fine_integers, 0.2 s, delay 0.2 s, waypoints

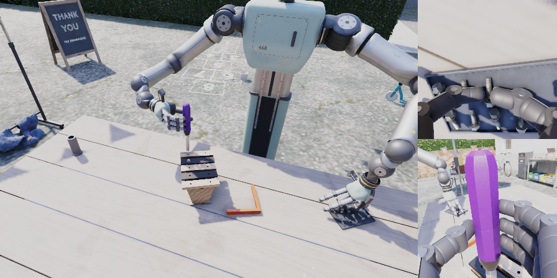R 498 -260 287, 34 94 -1, 94 -34 0, 21, tips 0 -21 144, 23 18 146, 0 18 146, -23 18 146. L 463 407 11, 5 -13 -99, -32 94 -14, 5, tips 0 12 129, 23 -102 129, 0 -10 131, -23 -103 129. Base. Camera 1213 66 807, -75 -24 -61, -33 94 3
49806,-26032,28694,-14690,-10329,-14476,2094,0,-2084,14440,2303,1788,14586,0,1780,14632,-2303,1794,14629,46344,40730,1054,-5076,30627,-2141,472,0,1207,12902,2303,-10238,12914,0,-1036,13056,-2303,-10259,12925,0,0,0

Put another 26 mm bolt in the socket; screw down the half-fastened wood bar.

49786,-25946,29094,-14676,-10309,-14464,591,0,870,13042,2303,13,13880,0,44,14016,-2303,-50,13873,46308,40686,587,-4956,30734,-2167,461,0,1221,12912,2303,-10231,12902,0,-1056,13070,-2303,-10293,12916,-29,7,0
